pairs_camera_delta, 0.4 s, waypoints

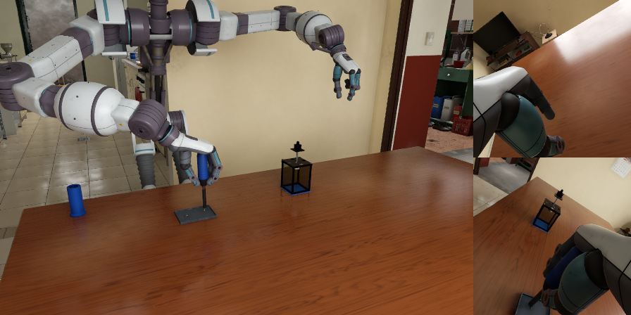R -101 66 1068, 14 91 39, 95 -24 21, 17, tips 21 38 153, 33 75 154, 10 74 155. L 435 -252 1417, 0 95 33, -55 -27 79, 19, tips 21 -31 153, 23 -85 155, 8 -54 93. Base. Camera 522, 0 -94 -33

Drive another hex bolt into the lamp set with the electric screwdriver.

R: position x=+0 y=+4 z=+1 rotation rx=-0.1 ry=+0.0 rz=+0.0 grip=-15 thumb thumb_x=+4 thumb_y=+21 thumb_z=-6 index index_x=-3 index_y=-15 index_z=-5 middle middle_x=-1 middle_y=-7 middle_z=-3 | L: position x=+0 y=+0 z=+1 grip=-1 thumb thumb_x=+0 thumb_y=+0 thumb_z=+0 index index_x=+0 index_y=+0 index_z=+0 middle middle_x=+0 middle_y=+0 middle_z=-1 | base forward=+0 left=+0 turn_left=+0.0
